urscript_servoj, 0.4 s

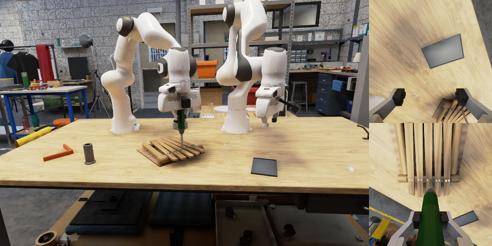R joints 76 22 -32 114 15 49 -5, 484 71 197, 0 0 -100, -64 76 -1, 29. L joints -19 1 9 143 0 36 -135, 520 440 180, -1 0 -100, 82 -57 0, 80. Camera 1460 197 436, -96 -11 -26, -10 99 -4
servoj([1.3260, 0.3895, -0.5631, 1.9813, 0.2681, 0.8511, -0.0835]) # right
rq_move(164) # right
servoj([-0.3364, 0.0170, 0.1644, 2.4934, -0.0009, 0.6358, -2.3516]) # left
rq_move(0) # left

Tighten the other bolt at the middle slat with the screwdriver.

servoj([1.3352, 0.3885, -0.5720, 1.9987, 0.2844, 0.8271, -0.0968]) # right
rq_move(255) # right
